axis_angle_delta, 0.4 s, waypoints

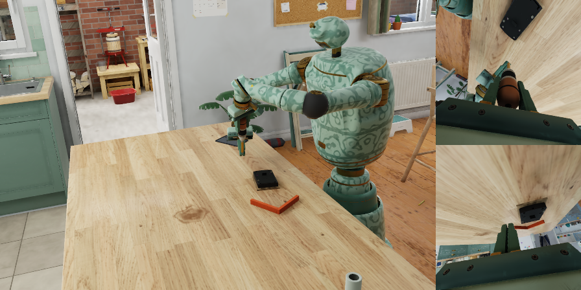R 509 -69 847, 19 70 -68, -97 26 0, 2. L 532 8 998, -11 -42 -90, 95 21 -21, 34. Base. Camera 1096 1550 1566, -26 -89 -37, -95 31 -6

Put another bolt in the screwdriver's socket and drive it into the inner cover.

right position: 0.0 -0.1 0.0; gripper: 0.0
left position: -0.1 -0.1 -0.5; rotation: -0.89 0.44 0.14 0.1; gripper: 0.0
base: 0.0 0.0 0.0
